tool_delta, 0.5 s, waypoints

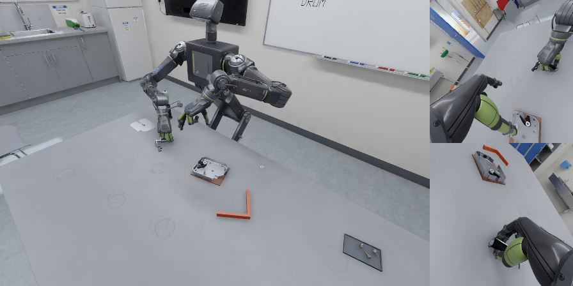R -249 699 898, -1 100 4, 24 4 -97, 15, tips 15 29 124, 24 59 125, 7 59 125, -10 43 56, -22 42 51. L -78 472 714, 0 100 1, 97 0 24, 96, tips 15 11 123, 23 -103 125, 6 -106 125, -10 -40 66, -22 -39 59. Base. Camera 714, 1 63 78, 100 -2 0

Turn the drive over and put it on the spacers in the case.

R496498484493533500485t503522492i497489496m498490496r500500500l500500500 L517483498496516483456t500471502i500521501m500524500r500500499l500500499 B500500500
